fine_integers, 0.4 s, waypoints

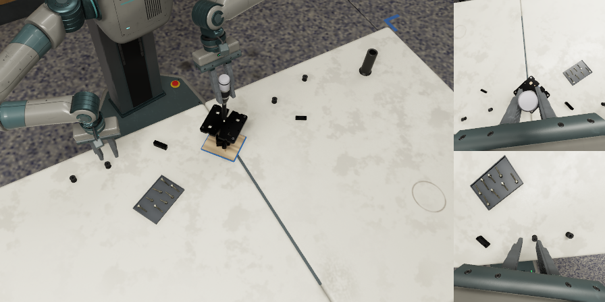R 475 -358 843, 0 5 -100, -40 -91 -4, 36. L 620 -2 1030, 35 -3 -94, -9 -100 -1, 33. Base. Camera 1322 -527 2128, -42 32 -85, 59 81 1
47460,-35777,84269,-30302,6383,196,3591,62049,-157,102964,30776,-1475,5518,3280,0,0,0

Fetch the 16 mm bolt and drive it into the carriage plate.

45737,-37456,81830,-30959,5093,67,3594,62086,-175,102986,30772,-1490,5512,1832,2,-5,-2
